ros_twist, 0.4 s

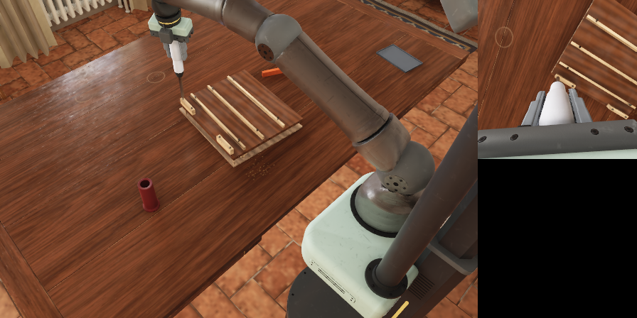R 738 87 239, 6 -11 -99, -87 -50 0, 34. Base. Camera -118 625 963, 47 -43 -77, -68 -74 0

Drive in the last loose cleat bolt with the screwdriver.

twist: {linear: {x: 0.000, y: 0.001, z: -0.028}, angular: {x: 0.00, y: 0.00, z: 0.00}}
gripper: {position: 0.024}
cmd_vel: {linear: {x: 0.000, y: 0.000}, angular: {z: 0.000}}
